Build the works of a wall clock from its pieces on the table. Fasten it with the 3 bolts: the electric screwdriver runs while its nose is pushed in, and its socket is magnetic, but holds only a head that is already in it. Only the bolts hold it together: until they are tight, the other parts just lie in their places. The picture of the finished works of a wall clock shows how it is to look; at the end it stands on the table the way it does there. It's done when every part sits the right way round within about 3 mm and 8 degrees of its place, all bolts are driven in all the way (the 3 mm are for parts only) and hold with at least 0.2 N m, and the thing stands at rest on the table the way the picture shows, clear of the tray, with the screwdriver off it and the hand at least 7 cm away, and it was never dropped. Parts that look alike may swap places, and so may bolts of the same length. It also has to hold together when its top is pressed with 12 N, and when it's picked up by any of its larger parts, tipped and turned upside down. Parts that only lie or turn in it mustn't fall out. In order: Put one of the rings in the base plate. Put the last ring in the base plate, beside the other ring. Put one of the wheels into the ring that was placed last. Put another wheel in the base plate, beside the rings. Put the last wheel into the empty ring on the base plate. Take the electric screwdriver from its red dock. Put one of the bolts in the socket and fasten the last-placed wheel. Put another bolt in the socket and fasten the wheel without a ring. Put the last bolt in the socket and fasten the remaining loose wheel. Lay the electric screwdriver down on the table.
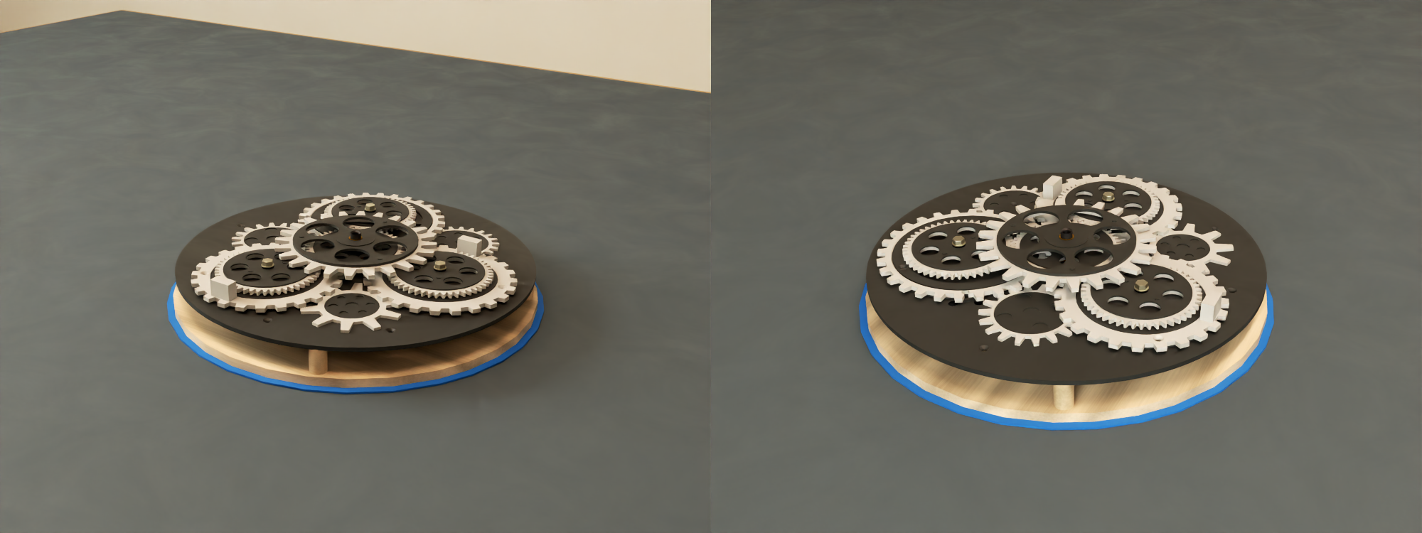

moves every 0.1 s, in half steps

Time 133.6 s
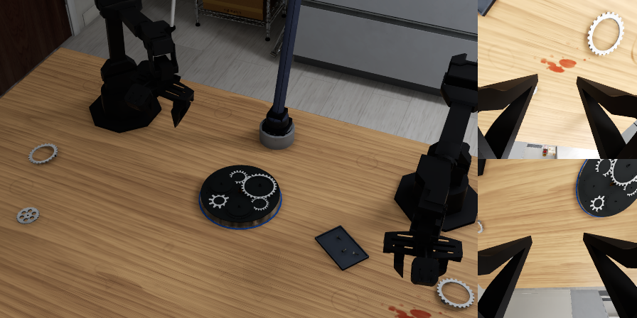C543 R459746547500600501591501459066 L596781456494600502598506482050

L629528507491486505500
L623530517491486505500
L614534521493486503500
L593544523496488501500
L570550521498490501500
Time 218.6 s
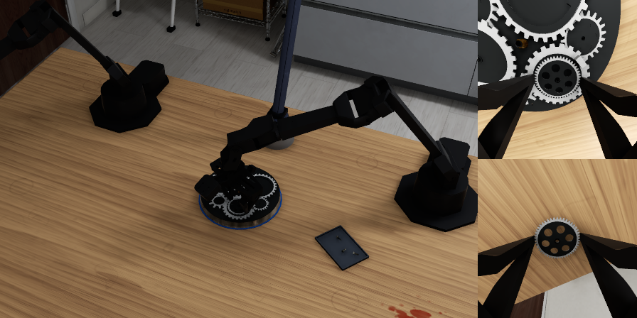C543 R311800574501600494423497437057 L502801529502600510567506426057

hold
hold
hold
hold
hold
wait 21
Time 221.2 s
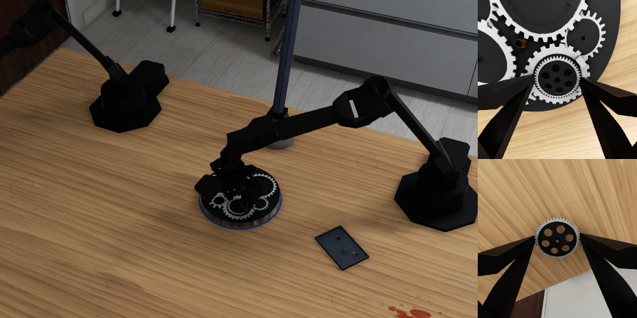C543 R311799574501600494423497437057 L502801529502600510567506426057

hold
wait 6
R489452493495498509500 L495492491500500503514
R495454484495494509500 L494482492499500506508
R502456470495486509500 L492470496499500508500
R519466447496472508500 L490466503
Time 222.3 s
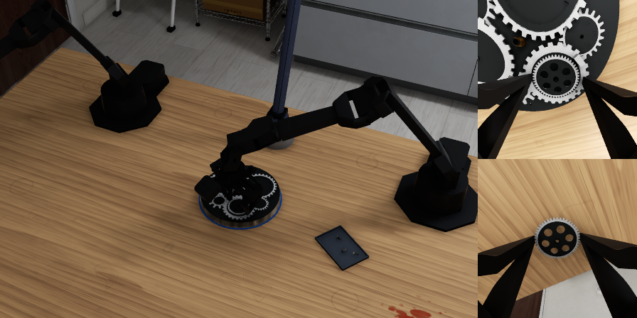C543 R312799572501600493425496434057 L502801528502600510567506426065

R537474424499458506500 L490464503
R555478405498446504500
R569482394500436503500 L490460503
R579484388498432504500 L487452503499500511500
R587480387498430504500 L485440504
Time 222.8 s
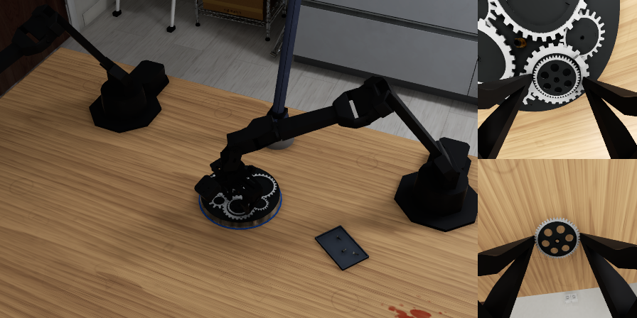C543 R324797555502600494455496411057 L502801528502599510567506426065

R594472390497430505500 L484426502498500514500
R599466393497430505500 L484410500
R603464395497430505500 L487394493
R605464398497430505500 L489382480
R609464405497430505500 L497386454497498515500
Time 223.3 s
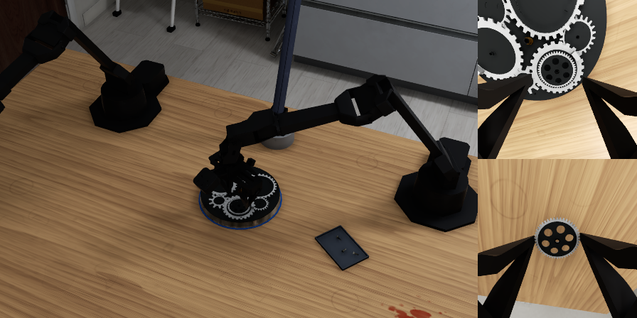C543 R344793535503600495502494400057 L502794528502599510567506426065

R609466413498430504500 L504400425497496515500
R613466417497432502500 L513424398498492514500
R617468422495432504500 L522446377497488512500
R621472427495432504500 L531458365496486511500
R624474431495432504500 L540464361497484510500
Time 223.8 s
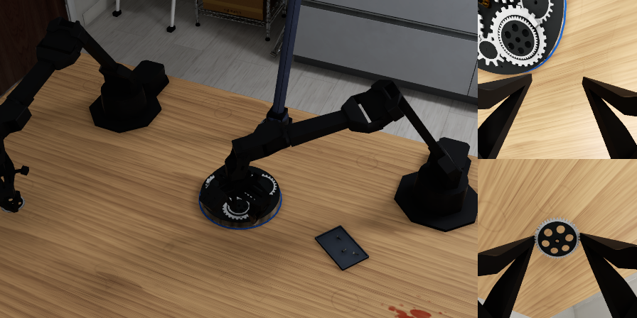C543 R366790521504600495547494412057 L506790508500599510571507430065

R628474439495432504500 L541466362496484511500
R630472445495430504500 L544468365496484511500
R632472454494430502500 L547470370496484511500
R634474462494432502500 L555472374495486509500
R639476469494432502500 L561474374496486508500
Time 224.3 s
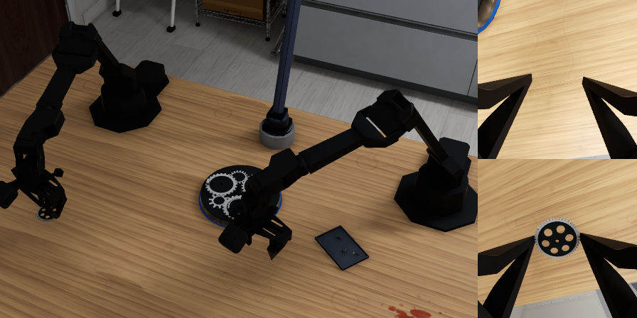C543 R391788512505600496582494443057 L516792483498599510577508437065

R644476472496432501500 L567476375496486508500
R650478473494432502500 L571478374496484508500
R649486475496432501500 L576482378495484507500
R647492480494432502500 L583484385495484507500
R645496486494432502500 L589488390497484505500
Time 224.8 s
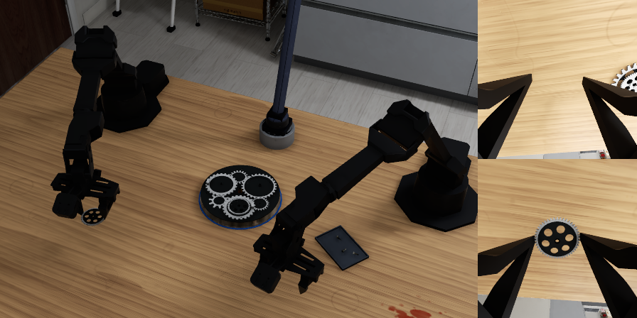C543 R419787508506600498599494486057 L530794460496599510583509444065

R643494496493434501500 L594488394497486505500
R643492506493434501500 L596486393497486505500
R642488512493432501500 L597486394494486505500
R642486515492432499500 L597490397494484505500
R644488520492432499500 L588498412494486505500
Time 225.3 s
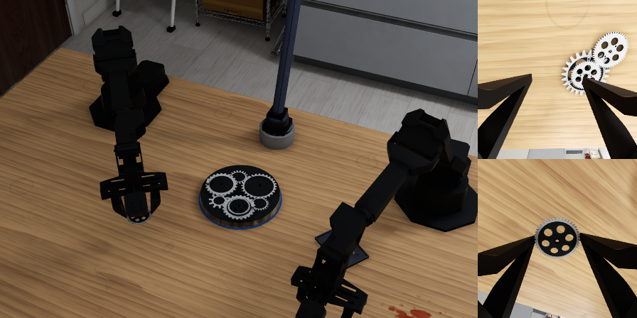C543 R444788510506600499596495527057 L547794443494599509587509451065

R644490526493434498500 L572506430495488504500
R646492532494434499500 L548514454
R644494536494434499500 L526516474
R641492546494434499500 L513512487
R641490554494434499500 L505506493
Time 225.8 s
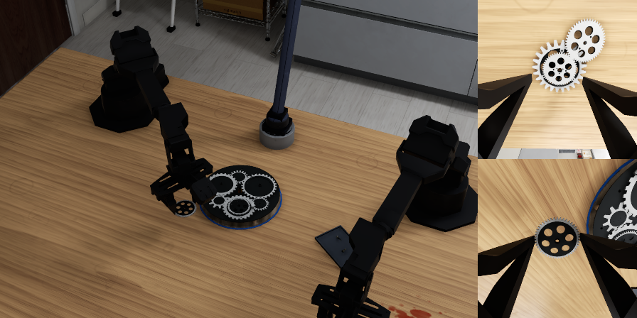C543 R473789518507600500572495570057 L557798434493599507589510456065

R635488561493434498500
R632488563493432498500
R628490567495434497500
R626490568495434497500
R624492575496434498500
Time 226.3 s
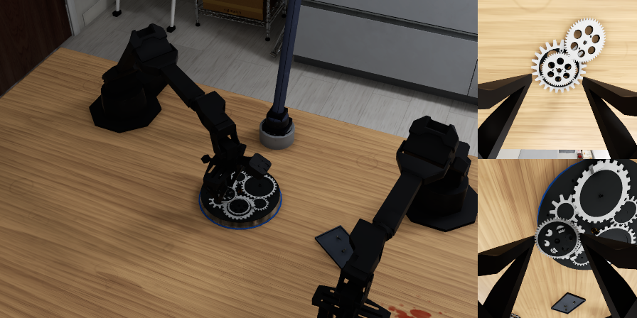C543 R497790531507600501534497594057 L557798433493599507589510456065

R619492582496434498500
R609498585496438498500
R595506580496444498500
R569518568496456498500
R546528551498470497500
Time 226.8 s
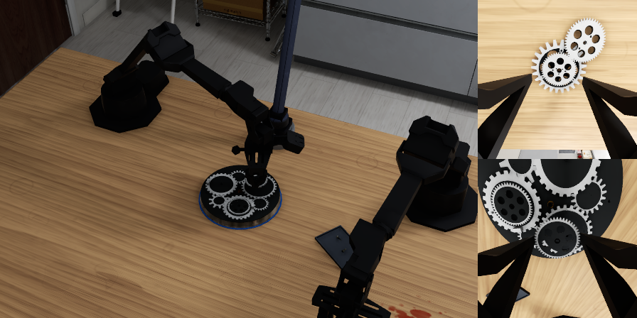C543 R516793546506600502496498600057 L557798433493599507589510456065

R525532531499484498500
R512526516
R506516508
R502506503499498498500
hold
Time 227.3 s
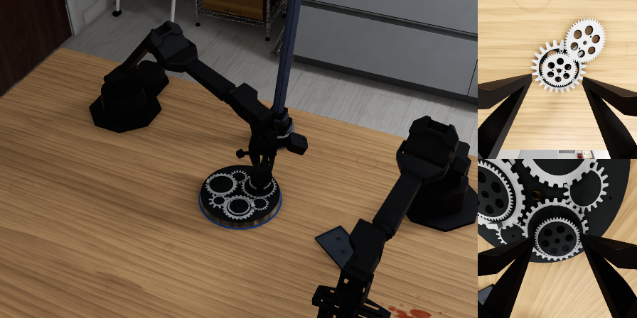C543 R517798549506600503492497600057 L557798434493599507589510456065

hold
hold
hold
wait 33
R506490498 L499498496497498502500
R506490495498498497500 L499506496497496502500
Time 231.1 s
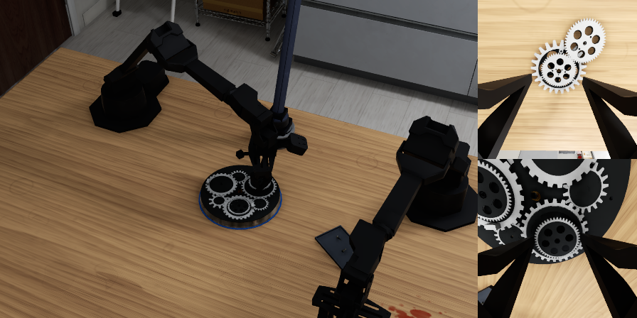C543 R517799549505600503491497600057 L557798434493599507589510456065

R508494494 L502520496497494502500
R508498494 L506534495498492501500
R508498491 L507538497
R507494489496500495500 L507532497
R508492491 L504522499
